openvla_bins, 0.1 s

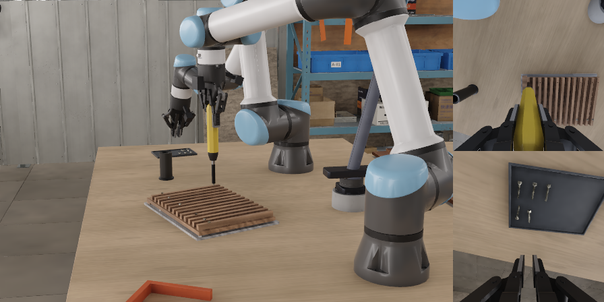R -186 -76 2382, -14 86 49, -89 11 -45, 12. L -38 -93 1760, 2 97 23, 50 19 -85, 29. Camera 539, 0 -97 -23

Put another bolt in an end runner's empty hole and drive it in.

128 128 128 128 128 128 37 128 128 128 128 128 128 58
